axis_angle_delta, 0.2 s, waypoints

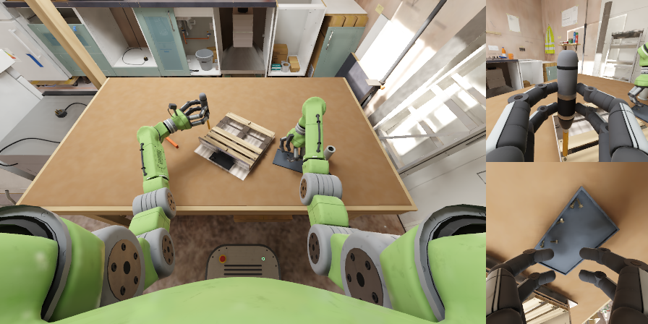R 557 -216 797, -16 18 -97, -93 -35 9, 34, tips 18 -25 130, 18 25 131, -18 25 130, -18 -25 130. L 706 176 953, 64 -77 1, -77 -64 0, 22, tips 18 19 145, 18 -19 146, -18 -19 146, -18 19 146. Base. Head 0 58. Camera 104 0 1465, 53 0 -85, 0 -100 0

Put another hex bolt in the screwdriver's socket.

right position: 0.0 0.0 0.0; rotation: -0.01 0.35 -0.94 1.6; gripper: 3.0; thumb: 0.0 0.2 0.0; index: 0.0 -0.2 -0.1; middle: 0.0 -0.2 -0.1; ring: 0.0 0.2 -0.1
left position: -0.1 0.0 0.1; rotation: -0.68 -0.16 -0.71 0.3; gripper: 0.7; thumb: 0.0 -2.8 -1.4; index: 0.1 4.2 -2.6; middle: 0.1 4.2 -2.4; ring: 0.1 -4.5 -3.0
base: -0.1 0.0 0.1
